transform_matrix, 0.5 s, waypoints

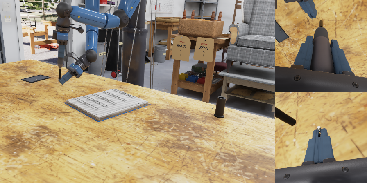R 484 -71 808, 76 -28 -58, -36 -93 -3, 2. L 539 0 985, -11 -29 -95, 64 72 -29, 31. Base. Camera 1426 1058 1244, -79 -52 -32, -56 83 5
right matrix: 0.534 -0.361 0.764 0.484 -0.235 -0.932 -0.276 -0.071 0.812 -0.032 -0.583 0.808; gripper: 0.002
left matrix: -0.765 0.635 -0.108 0.539 0.636 0.715 -0.290 0.000 -0.107 -0.290 -0.951 0.985; gripper: 0.031
base: 0.000 0.000 0.000

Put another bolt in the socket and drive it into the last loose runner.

right matrix: 0.476 -0.339 0.811 0.496 -0.176 -0.941 -0.290 -0.054 0.862 -0.005 -0.508 0.812; gripper: 0.000
left matrix: -0.765 0.635 -0.109 0.538 0.635 0.715 -0.293 -0.001 -0.108 -0.293 -0.950 0.984; gripper: 0.000
